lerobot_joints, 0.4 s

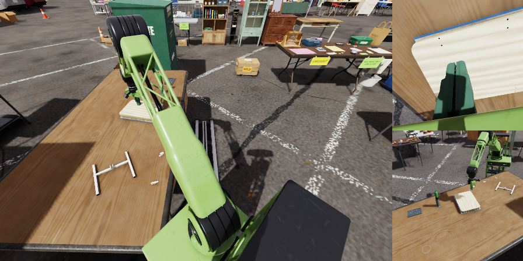R joints 12 50 83 0 47 -136, 967 -199 132, 0 -1 -100, 83 55 0, 0. Torso joints 626. Base. Camera -2 138 790, 51 -49 -71, -70 -72 0
{"j1.pos": 12.3, "j2.pos": 50.1, "j3.pos": 82.7, "j4.pos": 0.0, "j5.pos": 47.1, "j6.pos": -135.5, "grip.pos": 0, "t1.pos": 626.1, "forward.pos": 0.0, "left.pos": 0.0, "turn_left.pos": 0.0}

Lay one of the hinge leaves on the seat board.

{"j1.pos": 12.2, "j2.pos": 50.5, "j3.pos": 83.8, "j4.pos": 0.0, "j5.pos": 45.8, "j6.pos": -135.3, "grip.pos": 0, "t1.pos": 626.1, "forward.pos": 0.0, "left.pos": 0.0, "turn_left.pos": 0.0}
